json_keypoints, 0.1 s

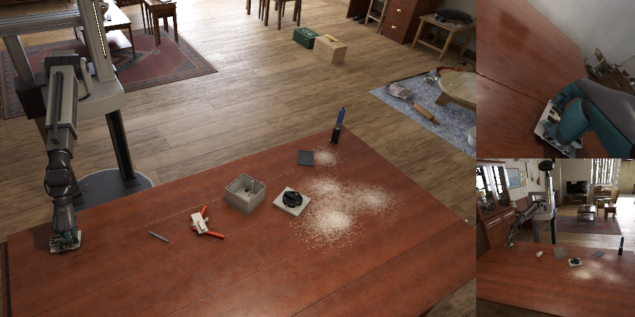R 668 -157 803, 0 0 -100, 97 -24 0, 33, tips 15 25 121, 24 73 123, 6 73 122, -8 29 64, -17 31 57. Base. Camera 1652 -25 1919, -65 38 -66, 47 88 3
{"arm": {"points": [667.9, -156.3, 923.5, 642.2, -150.4, 803.4, 693.6, -163.3, 803.5], "thumb": [15.0, 24.9, 121.4], "index": [23.7, 72.8, 122.8], "middle": [5.9, 73.0, 122.5], "ring": [-7.7, 28.7, 64.0], "little": [-17.0, 30.6, 56.9]}, "base": [0.0, 0.0, 0.000]}

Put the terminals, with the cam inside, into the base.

{"arm": {"points": [668.5, -155.8, 927.6, 649.9, -151.8, 807.6, 686.7, -161.1, 807.6], "thumb": [18.8, 55.3, 109.4], "index": [22.2, 56.7, 119.7], "middle": [5.4, 57.8, 117.4], "ring": [-7.7, 28.5, 63.4], "little": [-16.1, 30.7, 58.1]}, "base": [0.0, -0.2, 0.000]}
